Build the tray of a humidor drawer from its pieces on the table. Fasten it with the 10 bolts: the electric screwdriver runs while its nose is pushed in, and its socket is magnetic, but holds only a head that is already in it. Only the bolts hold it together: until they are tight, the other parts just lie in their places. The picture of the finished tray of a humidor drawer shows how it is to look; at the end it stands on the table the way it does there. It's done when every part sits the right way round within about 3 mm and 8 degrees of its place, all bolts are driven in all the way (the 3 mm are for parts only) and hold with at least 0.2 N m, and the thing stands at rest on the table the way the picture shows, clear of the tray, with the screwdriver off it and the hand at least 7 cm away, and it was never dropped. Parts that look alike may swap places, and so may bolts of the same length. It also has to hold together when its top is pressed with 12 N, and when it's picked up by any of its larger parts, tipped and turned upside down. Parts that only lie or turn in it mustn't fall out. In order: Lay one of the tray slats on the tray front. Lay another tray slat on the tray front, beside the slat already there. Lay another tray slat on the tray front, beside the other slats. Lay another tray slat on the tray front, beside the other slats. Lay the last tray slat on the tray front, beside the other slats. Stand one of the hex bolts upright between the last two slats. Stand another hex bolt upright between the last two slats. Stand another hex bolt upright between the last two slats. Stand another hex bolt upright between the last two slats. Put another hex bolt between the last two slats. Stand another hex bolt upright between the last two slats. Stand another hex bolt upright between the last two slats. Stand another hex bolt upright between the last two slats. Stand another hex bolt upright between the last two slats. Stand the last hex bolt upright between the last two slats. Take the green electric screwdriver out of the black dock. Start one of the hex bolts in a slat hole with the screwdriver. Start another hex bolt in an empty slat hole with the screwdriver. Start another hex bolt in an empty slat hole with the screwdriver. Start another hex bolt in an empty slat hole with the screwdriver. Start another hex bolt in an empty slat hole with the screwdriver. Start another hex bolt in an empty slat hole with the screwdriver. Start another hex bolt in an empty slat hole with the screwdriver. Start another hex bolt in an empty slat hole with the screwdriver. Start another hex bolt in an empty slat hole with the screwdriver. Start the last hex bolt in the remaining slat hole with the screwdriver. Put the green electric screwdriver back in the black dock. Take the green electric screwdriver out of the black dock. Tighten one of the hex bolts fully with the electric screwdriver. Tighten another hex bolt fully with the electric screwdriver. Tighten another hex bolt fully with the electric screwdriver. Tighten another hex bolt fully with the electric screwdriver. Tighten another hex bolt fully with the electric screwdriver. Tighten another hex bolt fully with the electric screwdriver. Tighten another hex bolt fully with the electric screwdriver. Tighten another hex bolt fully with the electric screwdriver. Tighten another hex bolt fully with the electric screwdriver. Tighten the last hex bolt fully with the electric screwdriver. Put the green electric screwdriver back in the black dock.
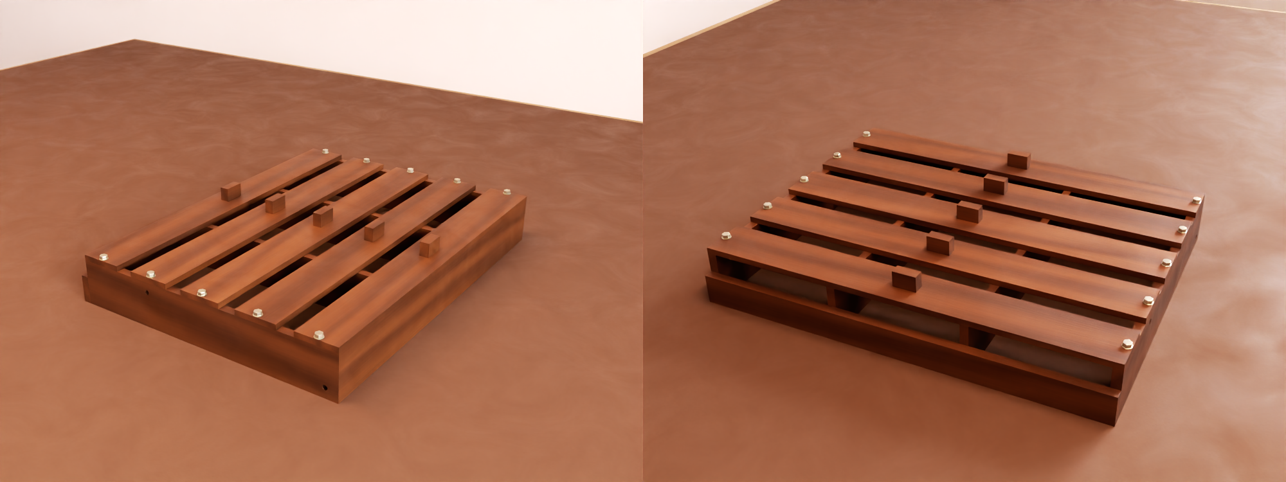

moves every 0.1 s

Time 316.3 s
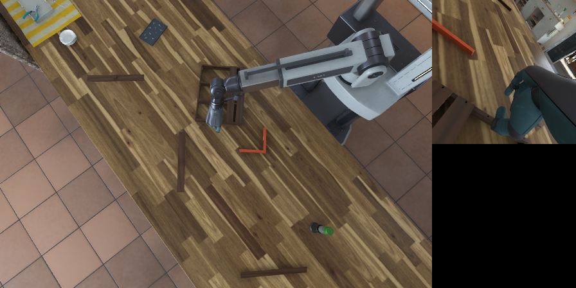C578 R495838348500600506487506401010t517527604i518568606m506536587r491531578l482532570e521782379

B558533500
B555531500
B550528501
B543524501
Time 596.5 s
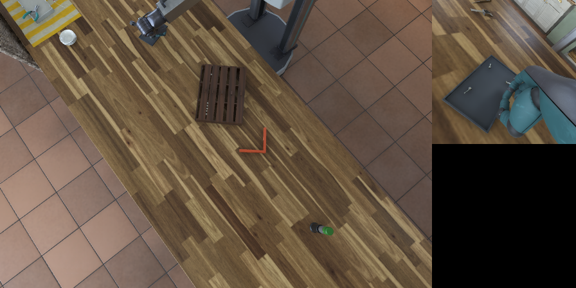C578 R412851479479597490544518588000t517543603i520554602m507533577r492530569l483531561e432792470

R524491482500483499500
R524491481499482499500
R524492481499481498500
R524492481500481498500
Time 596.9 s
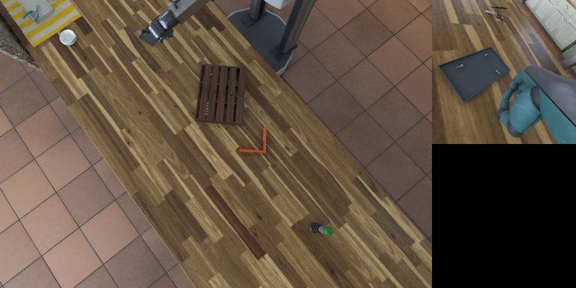C578 R422847470485598485519518597000t517543603i520554602m507533577r492530569l483531561e446788465

R524493481500481499500
R524494481500482499500
R524494479499482498500
R524493479499482498500
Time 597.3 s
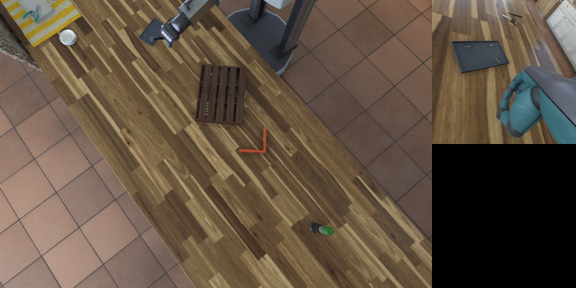C578 R433844462491598481492518598000t517543603i520554602m507533577r492530569l483531561e460785460

R524493480500481499500
R524494480500481499500
R523495480500482498500
R523495480500482498500
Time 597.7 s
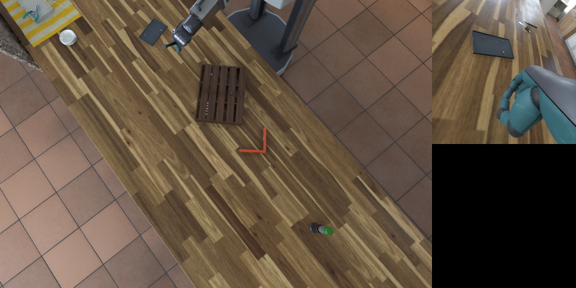C578 R444842453498598481466518592000t517543603i520554602m507533577r492530569l483531561e473783456

R523496481500481499500
R523497481500481499500
R524497481500481499500
R523497480500482499500
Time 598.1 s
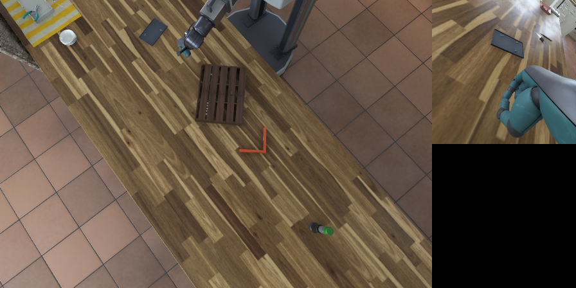C578 R455840445504598482442517579000t517543603i520554602m507533577r492530569l483531561e485781454

R523497481500482498500
R523498480500482498500
R524498480501481499500
R524499480501481499500
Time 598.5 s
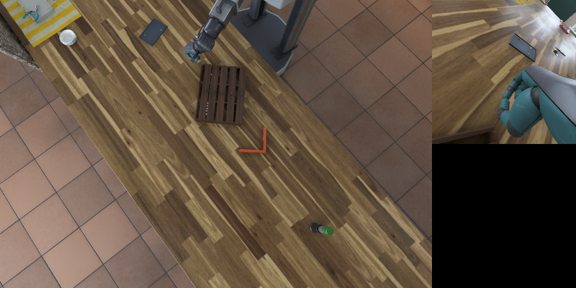C578 R465839436510598485422517561000t517543603i520554602m507533577r492530569l483531561e495780450

R524499481500481499500
R524499481500482499500
R523499481501482499500
R523500480501482499500
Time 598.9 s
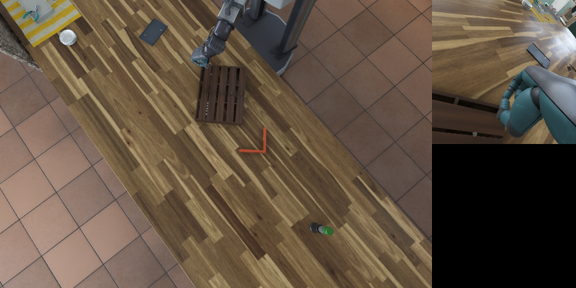C578 R476839428514599490409517538000t517543603i520554602m507533577r492530569l483531561e505779448

R522501481500482499500
R521501482500483499500
R518502485500486499500
R515503487500488499500
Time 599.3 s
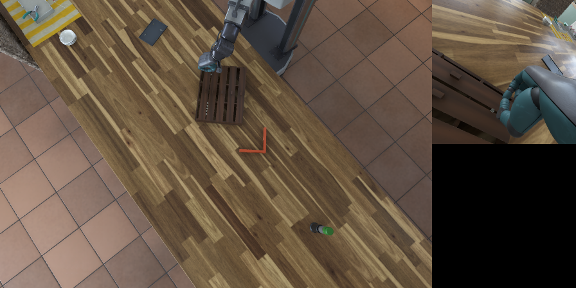C578 R485840421517598495403517516000t517543603i520554602m507533577r492530569l483531561e513780445

R511507491500491499500
R507510494500494500500
R502511497500497500500
R499509499
